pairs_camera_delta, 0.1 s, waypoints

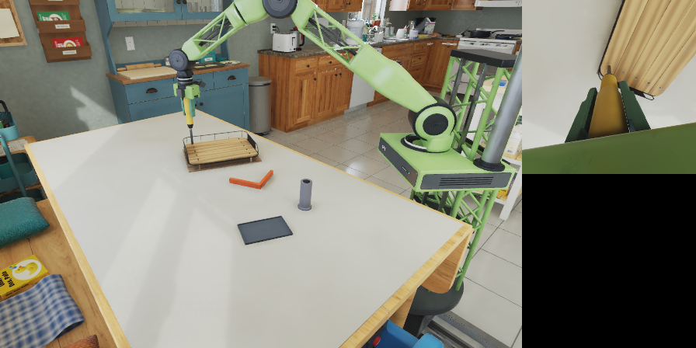R -321 -260 1415, 0 88 48, 82 27 -50, 34. Base. Camera 600, -1 -89 -47

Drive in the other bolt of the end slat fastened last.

position x=+0 y=+5 z=+2 rotation rx=+0.0 ry=+0.2 rz=+0.1 grip=-34 | base forward=+0 left=+0 turn_left=+0.0
